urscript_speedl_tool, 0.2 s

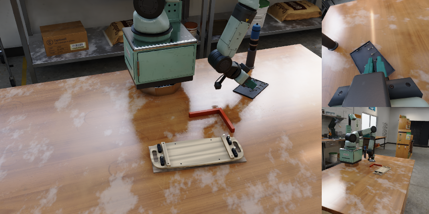R 384 741 1172, 71 65 28, 37 1 -93, 12. Camera 1541, 0 59 81, 100 0 0

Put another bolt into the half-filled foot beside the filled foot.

speedl(in_tool([-0.008, 0.003, 0.006, -0.04, 0.00, 0.03]), a=5)
rq_move(222)
